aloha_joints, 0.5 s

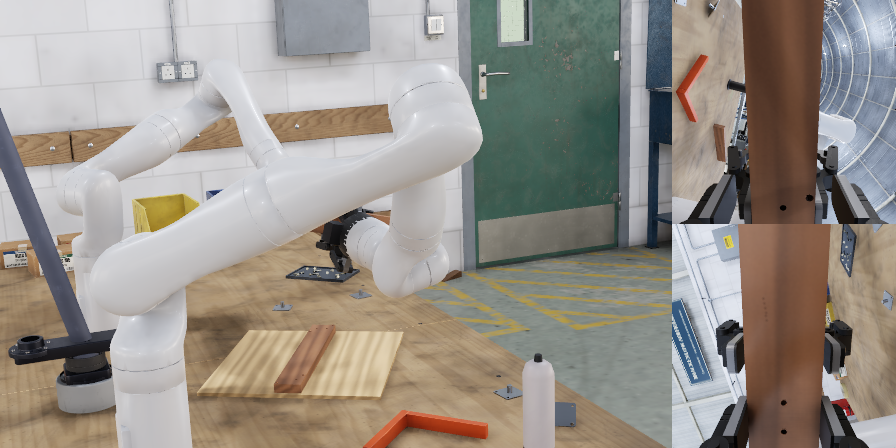R joints -33 65 -49 120 -76 49 62, 431 -24 248, 0 100 1, -25 1 -97, 43. L joints -34 67 -52 114 -69 46 54, 460 26 241, 0 -100 -1, 25 -1 97, 62. Camera -75 -1509 584, 31 93 -21, 94 -33 -5
[-0.595, 1.176, -0.902, 1.996, -1.200, 0.812, 0.941, 0.73, -0.581, 1.132, -0.850, 2.099, -1.325, 0.863, 1.083, 0.50]

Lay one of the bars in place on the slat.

[-0.671, 1.148, -0.855, 1.988, -1.106, 0.900, 0.876, 0.73, -0.597, 1.130, -0.840, 2.100, -1.301, 0.877, 1.072, 0.39]
